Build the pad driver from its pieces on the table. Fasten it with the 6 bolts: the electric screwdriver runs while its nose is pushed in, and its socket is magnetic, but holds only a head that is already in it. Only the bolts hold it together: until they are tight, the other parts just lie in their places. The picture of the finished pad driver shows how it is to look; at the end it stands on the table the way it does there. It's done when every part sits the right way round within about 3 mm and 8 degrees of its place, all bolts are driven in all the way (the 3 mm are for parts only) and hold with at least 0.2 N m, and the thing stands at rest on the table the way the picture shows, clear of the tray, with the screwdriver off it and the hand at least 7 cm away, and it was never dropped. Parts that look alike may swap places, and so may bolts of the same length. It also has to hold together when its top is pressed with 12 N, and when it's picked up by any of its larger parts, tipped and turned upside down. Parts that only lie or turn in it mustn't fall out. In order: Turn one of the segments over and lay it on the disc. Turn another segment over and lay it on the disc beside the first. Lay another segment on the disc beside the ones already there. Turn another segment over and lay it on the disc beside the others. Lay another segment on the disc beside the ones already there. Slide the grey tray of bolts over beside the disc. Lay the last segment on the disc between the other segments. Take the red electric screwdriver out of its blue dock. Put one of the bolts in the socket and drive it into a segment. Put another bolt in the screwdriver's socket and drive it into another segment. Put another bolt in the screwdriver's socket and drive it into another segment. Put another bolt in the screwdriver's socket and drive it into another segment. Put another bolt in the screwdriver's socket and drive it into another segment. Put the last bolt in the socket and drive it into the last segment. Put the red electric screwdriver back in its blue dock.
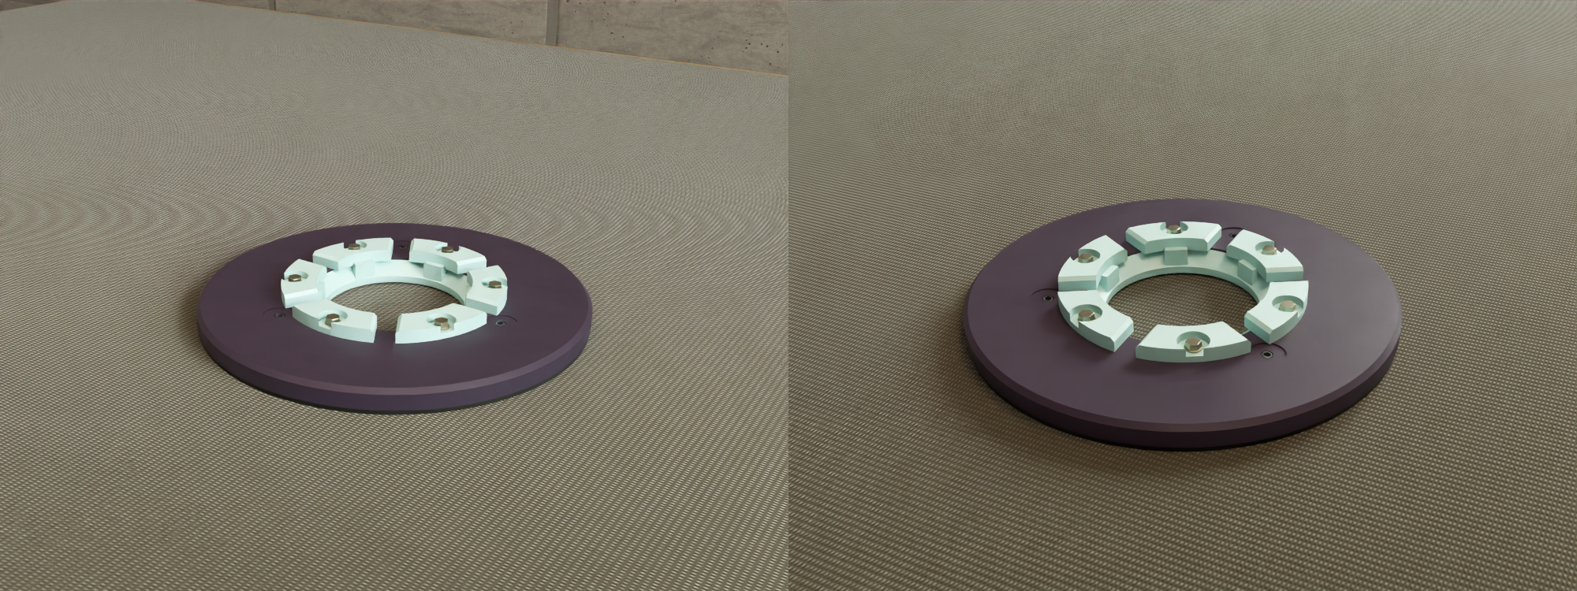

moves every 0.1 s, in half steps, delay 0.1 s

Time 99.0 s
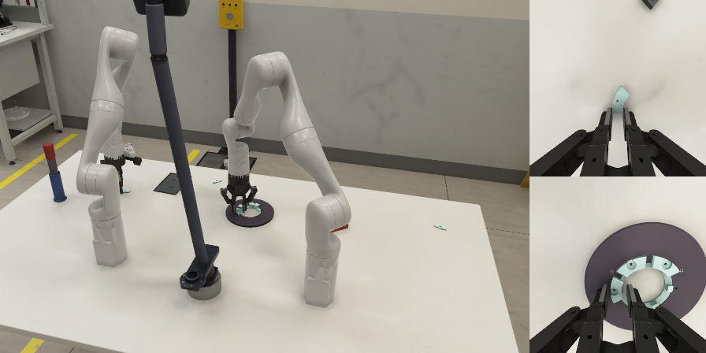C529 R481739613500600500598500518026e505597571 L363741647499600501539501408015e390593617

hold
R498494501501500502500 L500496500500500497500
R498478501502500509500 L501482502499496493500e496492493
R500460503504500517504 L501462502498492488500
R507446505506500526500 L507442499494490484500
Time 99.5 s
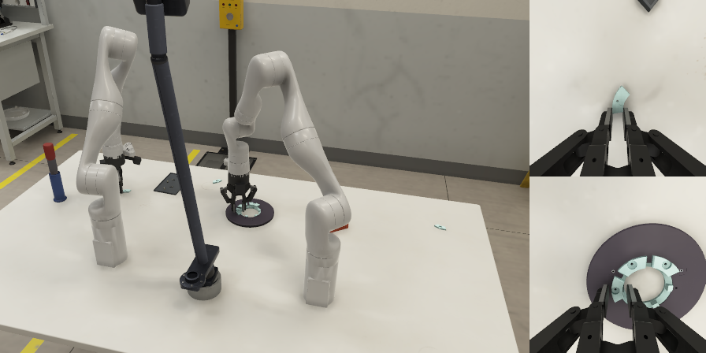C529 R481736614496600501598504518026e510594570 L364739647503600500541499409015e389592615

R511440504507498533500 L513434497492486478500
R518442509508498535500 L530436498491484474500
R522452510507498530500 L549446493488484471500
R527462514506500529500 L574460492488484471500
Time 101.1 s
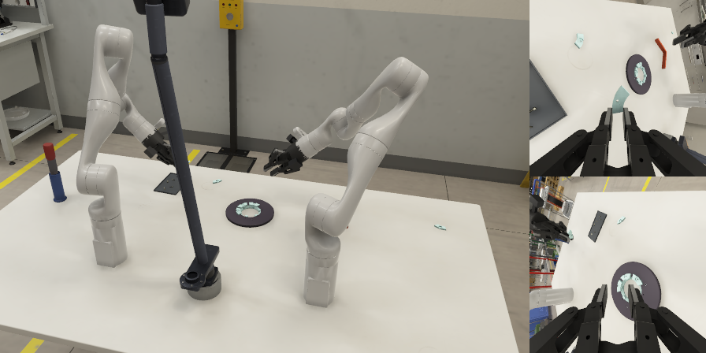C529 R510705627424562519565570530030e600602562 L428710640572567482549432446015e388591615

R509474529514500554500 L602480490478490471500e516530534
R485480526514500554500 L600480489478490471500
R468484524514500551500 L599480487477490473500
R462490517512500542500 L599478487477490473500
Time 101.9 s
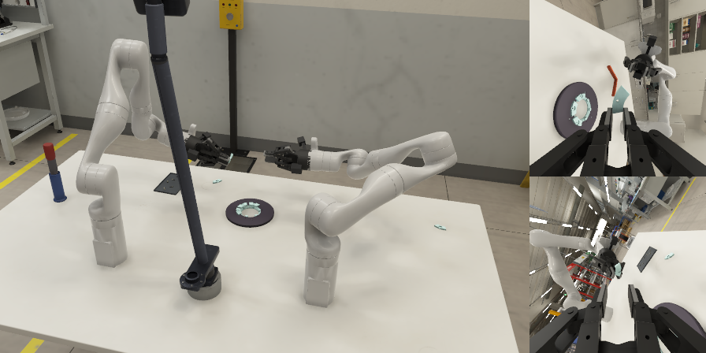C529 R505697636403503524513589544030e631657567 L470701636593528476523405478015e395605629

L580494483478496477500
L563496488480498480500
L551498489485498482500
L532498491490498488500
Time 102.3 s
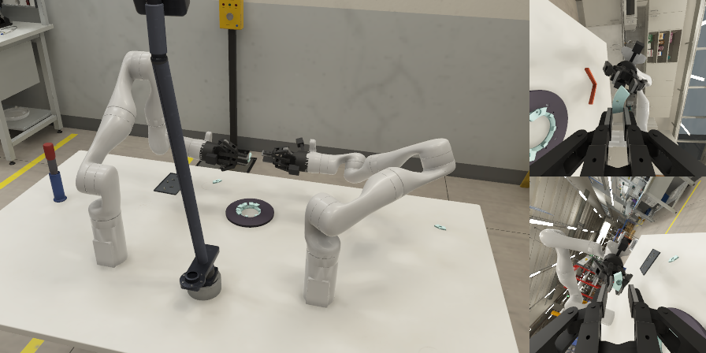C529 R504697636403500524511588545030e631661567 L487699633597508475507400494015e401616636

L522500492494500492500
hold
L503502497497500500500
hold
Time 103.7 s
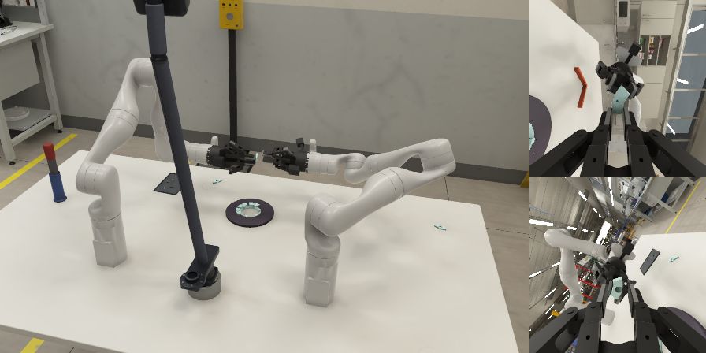C529 R504697636403500524511589545030e631661567 L492698631597501476501400500015e403622639

R481500506497498497500
R478498505499500496500
R484500506
R487500503499500498500
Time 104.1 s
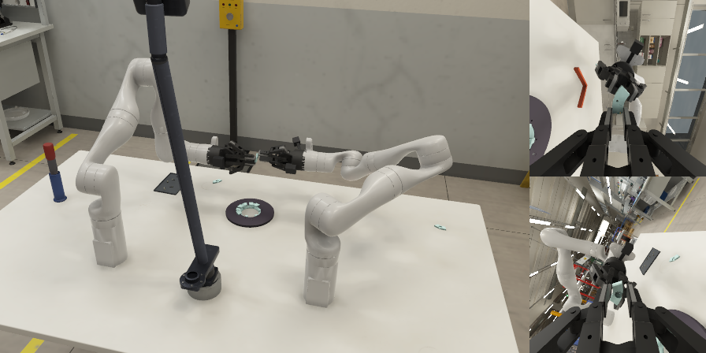C529 R500697638403503524513589544026e629659570 L492698631597501476501400500015e403622639

R491500502
hold
R498500501
hold
hold
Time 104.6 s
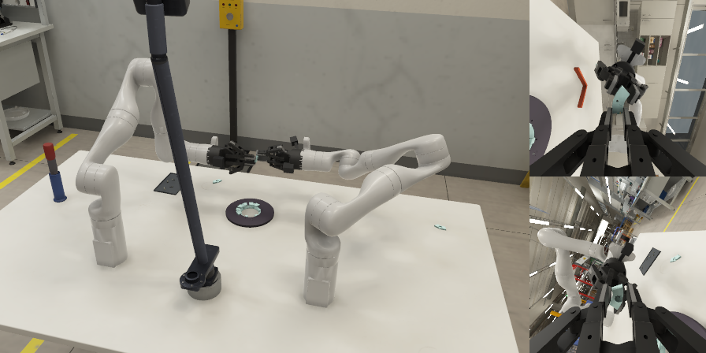C529 R499697638403503524513589544026e628659571 L492698631597501476501400500015e403622639

hold
hold
hold
R500500500500500500485
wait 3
R500500500500500500494
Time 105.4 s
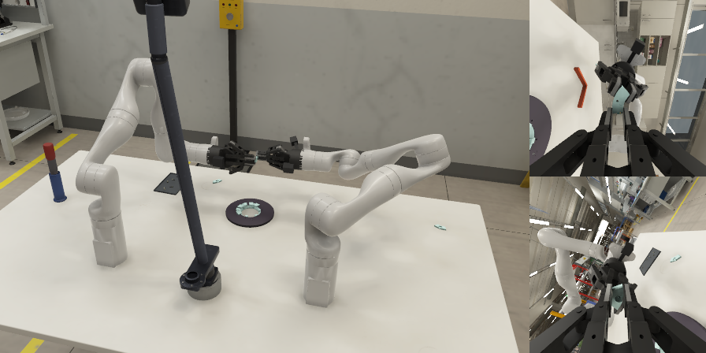C529 R499697638403503524513589544015e628659571 L492698631597501476501400500015e403622639

R500500500500500500494
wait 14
L500500500500500500514
L500500500500500500511
hold
hold
hold
hold
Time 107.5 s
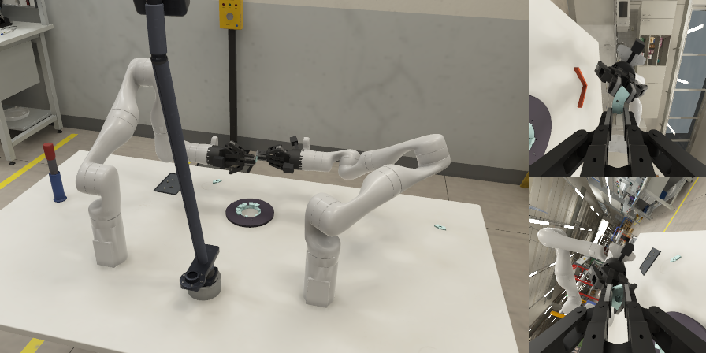C529 R499697638403503524513589544015e628659571 L492698631597501476501400500015e403622639

hold
hold
L496500501
L483500504
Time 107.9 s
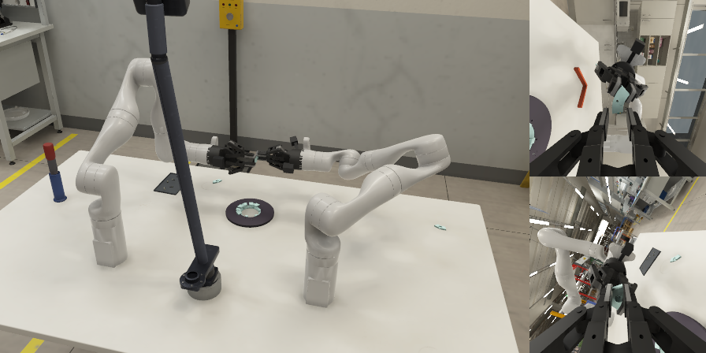C529 R499697638403503524513589544015e628659571 L492698631597501476501400500026e403622639

R502500499 L464500510500500500508
R506494498 L446506522504500505500
R513490497 L435514534510500512500
R520488493499500496500 L441524548521502524500
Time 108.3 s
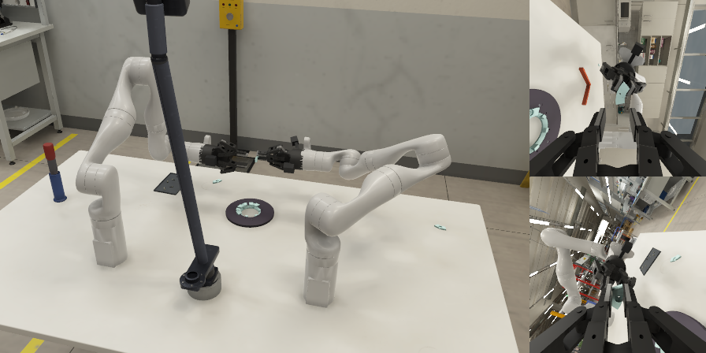C529 R501696638403503524513589544015e629658570 L481700636597505476505400497034e397620639

R521496485498500488500 L451534554531504537500
R510520478497498471500 L461538556536508546500
R499546474493498451500 L464540559537508547500e539440446
R490560469491498442500 L465540561537510547500
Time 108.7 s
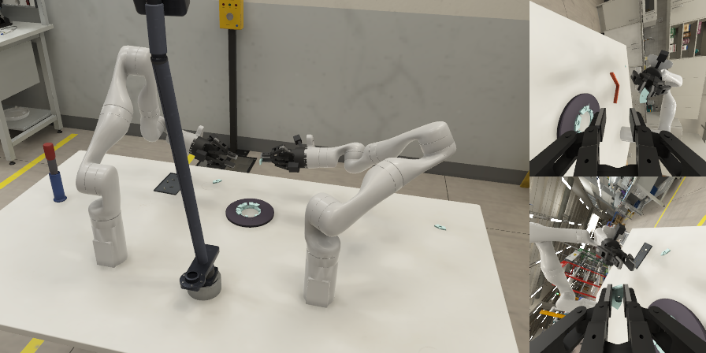C529 R503698634404517523526587542015e628647567 L473707646591534477529407476034e398610632

R490566467491498440500 L464542559534512547500
R490570467490498438500 L465540561533514548500
R491566471490498438500 L464542559531516549500
R492558475492496444500 L467542557531518549500
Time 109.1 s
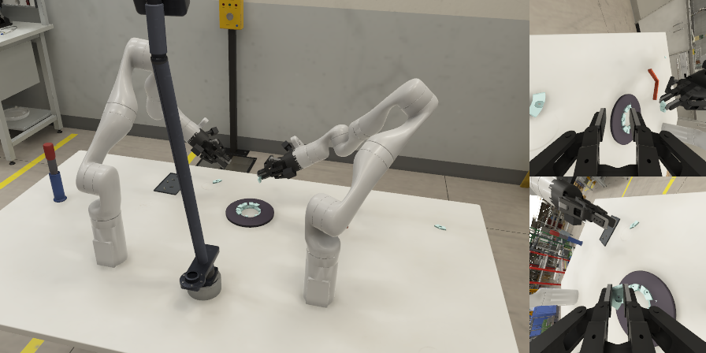C529 R501713627420558519560571537015e609617570 L465716659572567482553430452034e406603624

R495548478493496451500 L467544551529520549500
R496540483492498457500 L474546540527522551500
R497534487493498461500 L479548531525522552500e592516464
R499530490493498464500 L487546519523524552500
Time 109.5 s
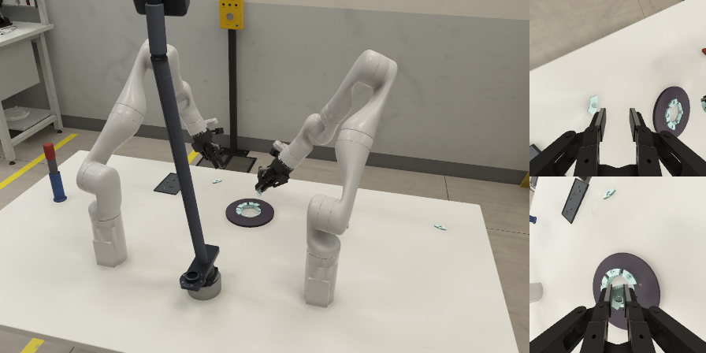C529 R500723623443581514580550535015e578597574 L458725669542590489563462432034e419602618

R498528491493498464500 L489544512520522549500
R498526494494498465500 L493540504515520542500
R499526493493496467500 L496532501513518537500
R500526494493496467500 L498524501508512528500
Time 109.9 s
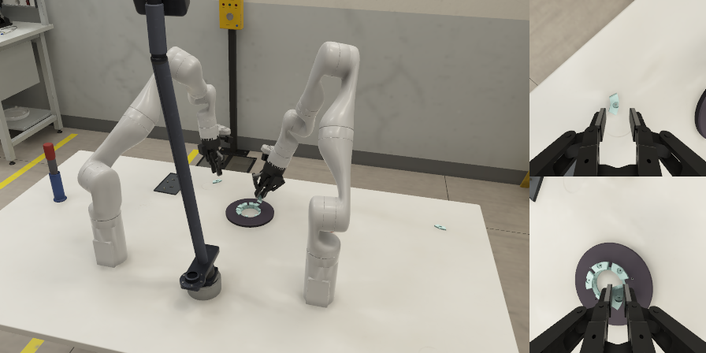C529 R500729621464593509589531534015e552590574 L456733671511599497559491420034e437607611

R499526496492496465500 L502516499504508517500
R500528497492498462500 L499510498502504509500
R502528496492498462500
R502522496494496471500
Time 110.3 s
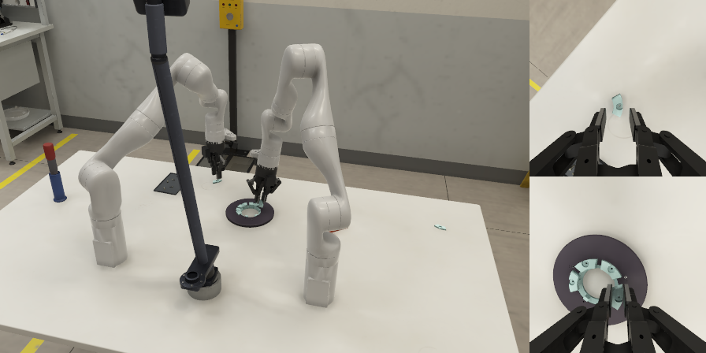C529 R500734621488599503593511535015e528591574 L456736671500600500555500417034e445612607

R502516499496498480500
R502510499497500490500
L502500499
L502500499
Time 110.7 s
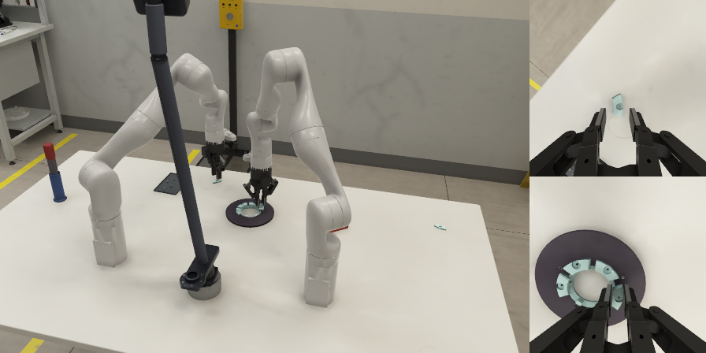C529 R500737621500600500593500536015e515595574 L456736671500600500555500417034e446612607

hold
hold
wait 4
R500504500
R500510500
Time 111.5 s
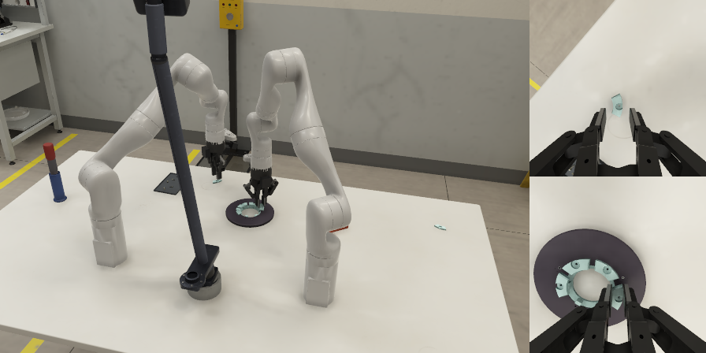C529 R500737621500600500593500536015e515595574 L456736671500600500555500417034e446612607

R500512500
R500508500501502502500
R500504500
R500504500
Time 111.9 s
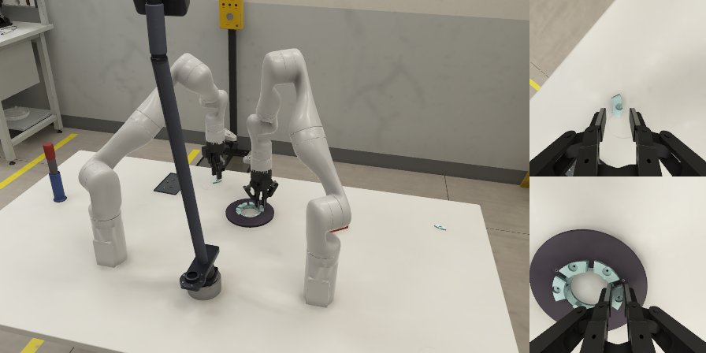C529 R500739621499600500594501535015e515596575 L456736671500600500555500417034e446612607

R500504500
R500504497
R502504496
hold
R500504494
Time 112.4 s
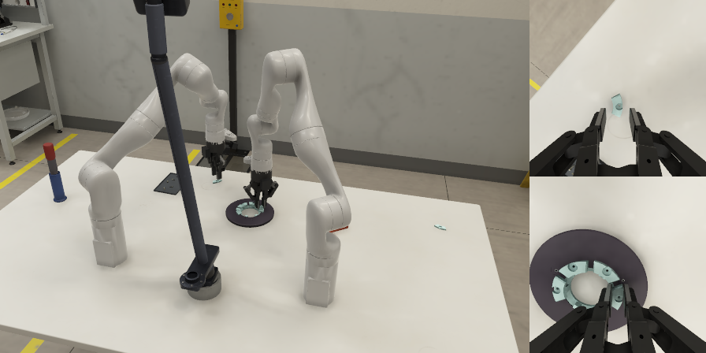C529 R500739621499600501594501535015e515596575 L456736671500600500555500417034e446612607

R502504493
hold
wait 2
R499504498
R496504498
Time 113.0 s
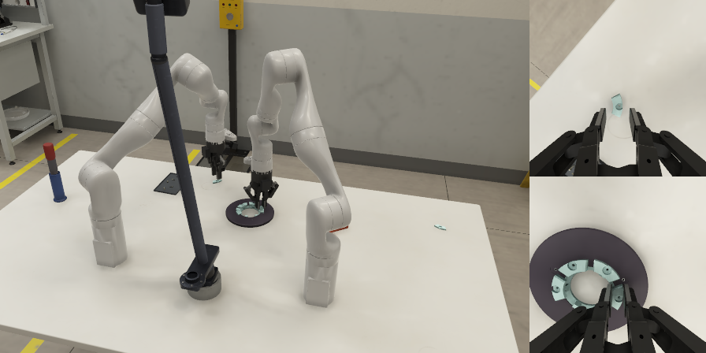C529 R500739620499600501594501535015e515595575 L456736671500600500555500417034e446612607

hold
hold
hold
hold
hold
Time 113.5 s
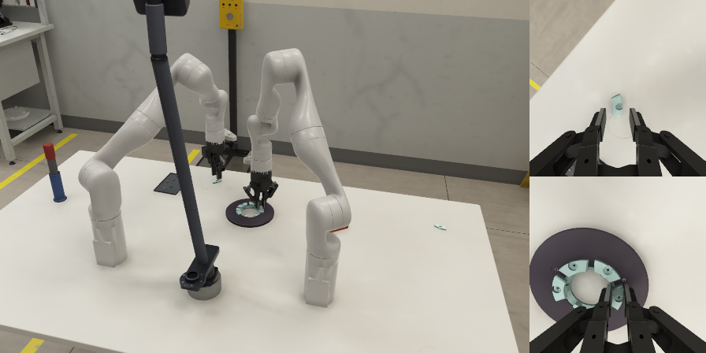C529 R500739620499600500594501535015e515596575 L456736671500600500555500417034e446612607

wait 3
R497504500
hold
R500500500
R503498500
R504498502
hold
R500502503
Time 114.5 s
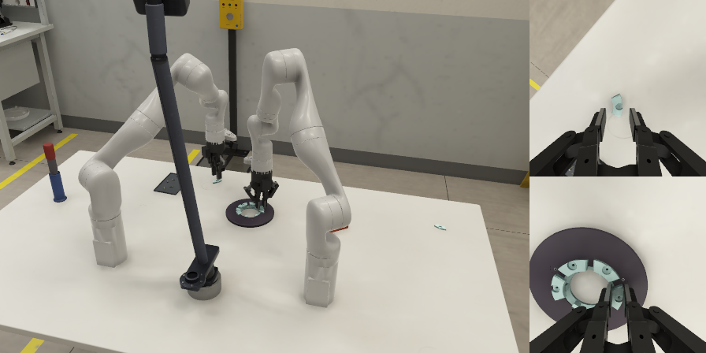C529 R501739620499600500594501535015e515596575 L456736671500600500555500417034e446612607

R498504501
R500504500
R502506499
R500506497
R500504497
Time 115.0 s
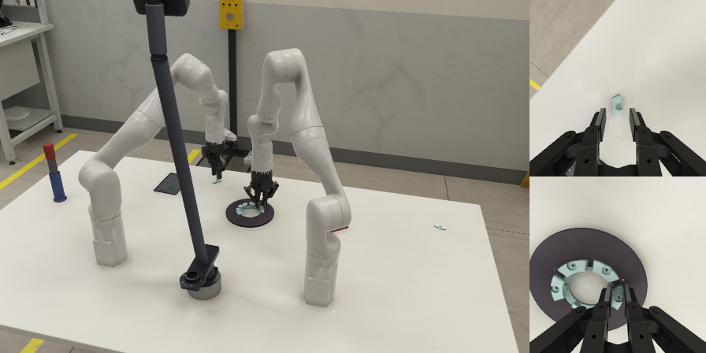C529 R501739620499600500594501535015e515596575 L456736671500600500555500417034e446612607

hold
R500504494
hold
hold
R499504496
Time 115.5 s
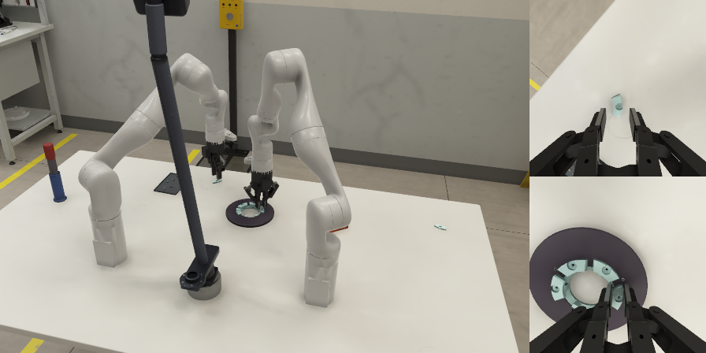C529 R501739620499600501594501535015e515595575 L456736671500600500555500417034e446612607

R497504497
R496504498
hold
R496506498
hold
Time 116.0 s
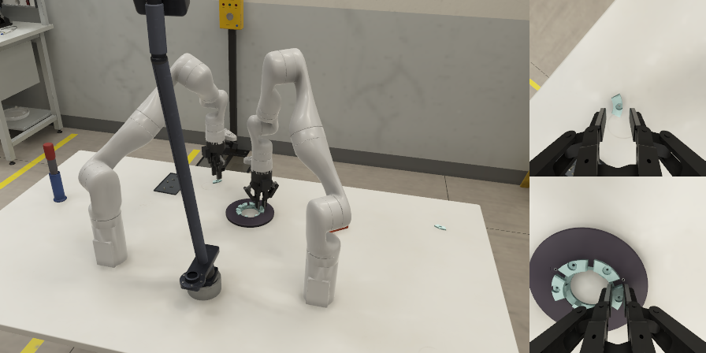C529 R500739620499600501594501535015e515596575 L456736671500600500555500417034e446612607

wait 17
L500504500
L500508500
L500516500
L500520500
L500520500
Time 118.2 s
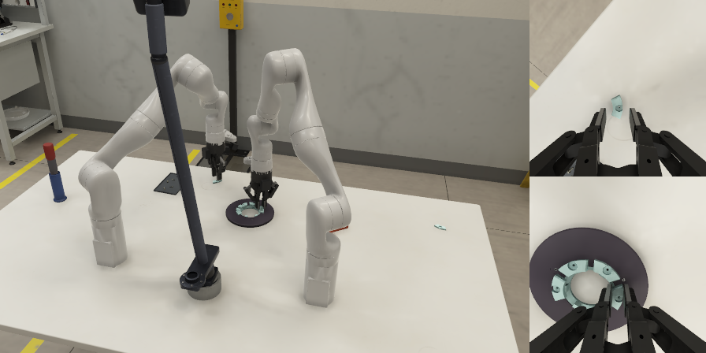C529 R500739620499600501594501535015e515596575 L456739671500600500555500417034e446613608

L500514500500498500500
L498508501
hold
hold
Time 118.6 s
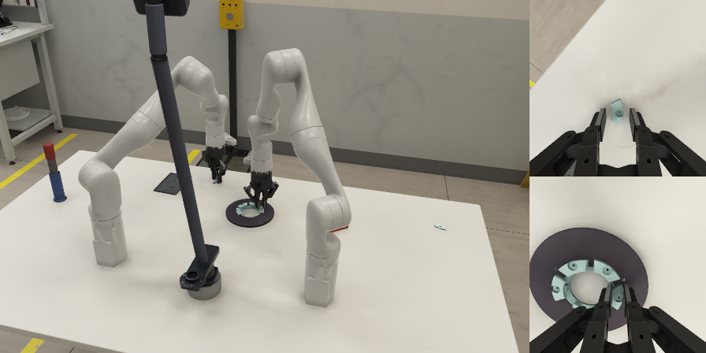C529 R500739620499600501594501535015e515596575 L456741671500600500556500417034e447614609

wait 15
R496504498500498500514 L500502500500500500477
R496504498500498500511
L500500500
Le506504498
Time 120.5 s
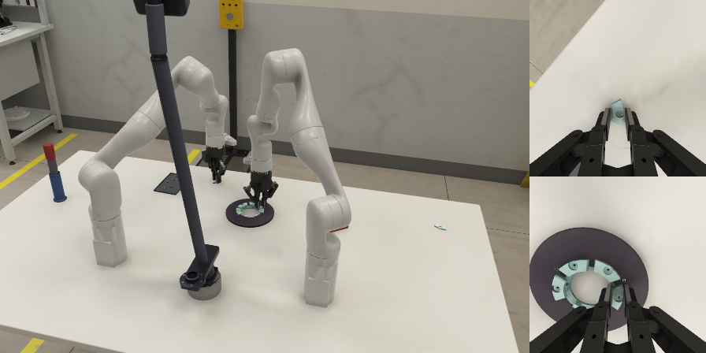C529 R500739620499600500593501536028e515596575 L456741671500600500556500417016e447614609

hold
R500490500 L502490499
R500474500500498500508 L500476500500500500493
R504452502500496500500 L506454495
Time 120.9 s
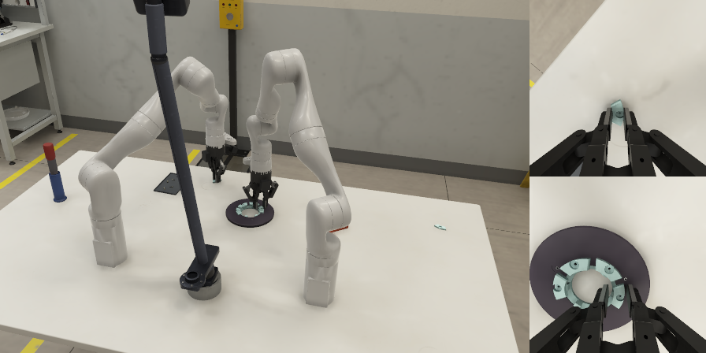C529 R500738619499600500593501536026e515596575 L456740671500600500556500417016e447615609

R516436500500494500500 L508442485498498501500
R540440495500492500500 L523444468500496500500
R564460493500490500500 L534460448
R586482487497490500500 L547480429500496503500
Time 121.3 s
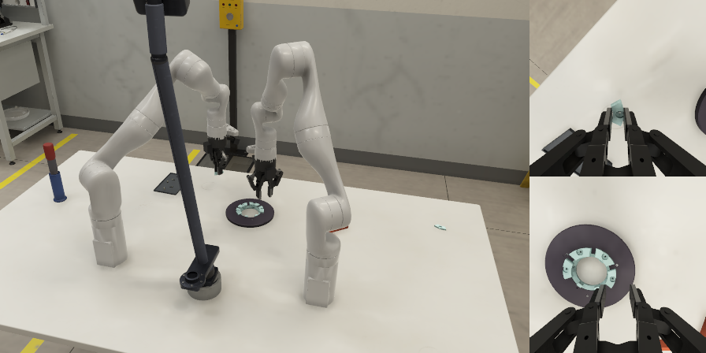C529 R506726619499600501591500541034e520589568 L459729666500600500557500418016e446608603

R599492487498492501500 L555488419e527480430
R608500485500492500500 L557492413500496500500
R608502485500490500500e553488492 L557494415
R605500485500490500500 L555496417500498500500
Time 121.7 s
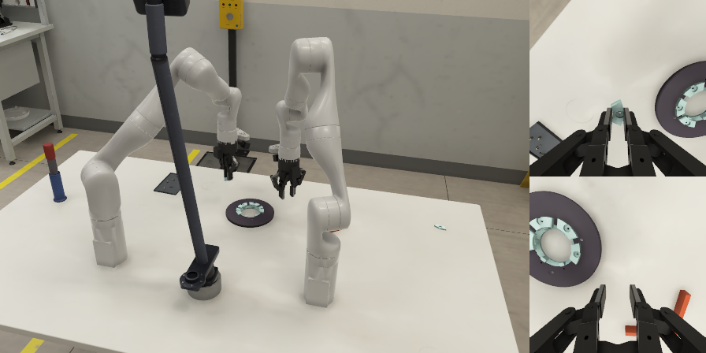C529 R529725616499600500588501548034e535584565 L472726647500600500560500420016e451602586

R608500485500492500500 L557500415498498501500e524494435
R608502482499492498500 L555502414498496501500
R604500480499492498500 L555500414
R604500483500490500500 L555496414500496500500
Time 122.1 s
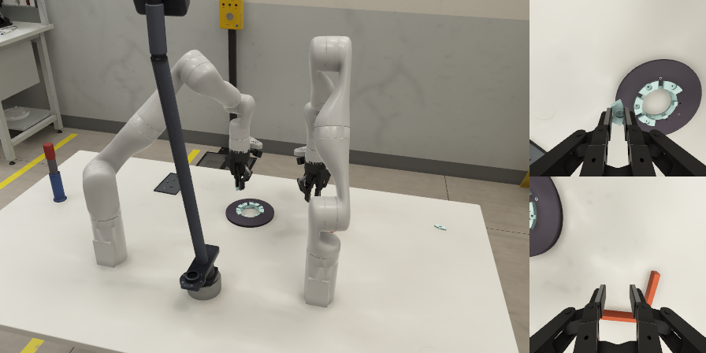C529 R549725613499600500585501553034e545583564 L482726631499600500561500421016e455601575

R606502486500490500500 L557494413
R609502486500492500500 L551500418500498500500e515502437
R605500487500492500500 L543508430500498500500
R605500487500492500500 L533522449500496500500
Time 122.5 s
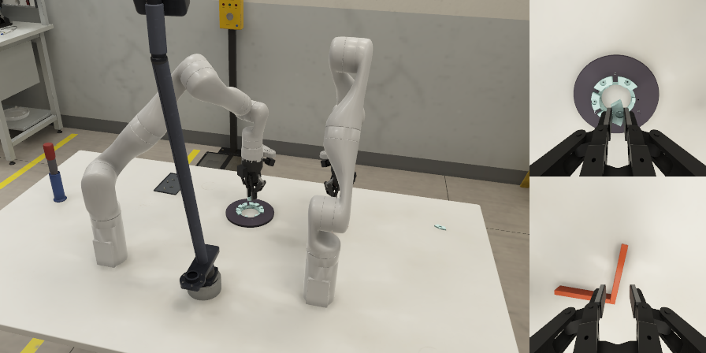C529 R572725610499600500581501558034e558583562 L494726613499600500563501422016e457600562

R605502485499490498500 L526530465500496500500
R609504484499492498500 L514536480
R608502485500492500500 L505534490499498498500
R611500485500492500500 L499528498
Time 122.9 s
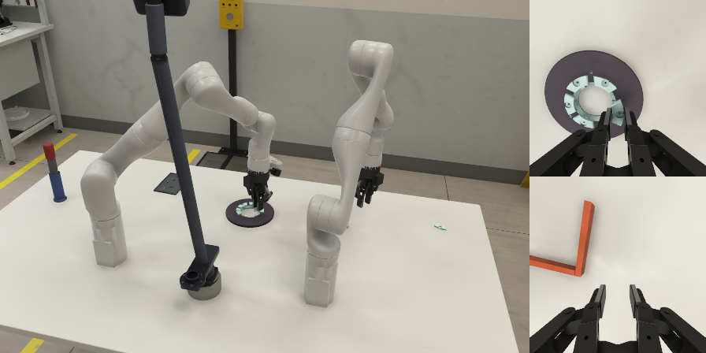C529 R595726607499600500577501564034e570585561 L498732607499600500565501424016e461604557

R609498484500490500500 L498520501500498500500
R608498485502490499500
R608500485500492500500 L502502499
R605502485500492500500
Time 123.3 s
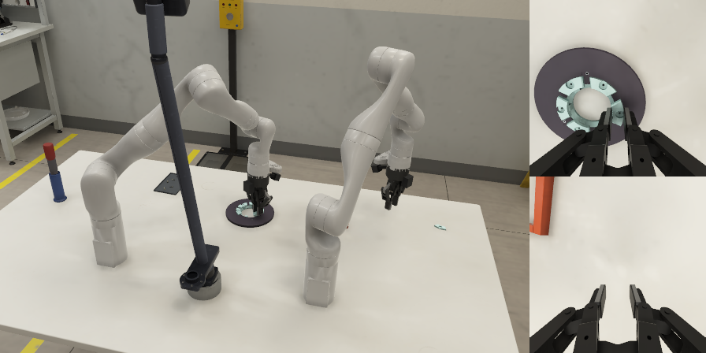C529 R621725603499600500572500570034e587590557 L498736606499600500566501424016e463606558

R606500483499490498500e553528494
R606500483499490498500
R605500485500492500500
R598506485500492500500
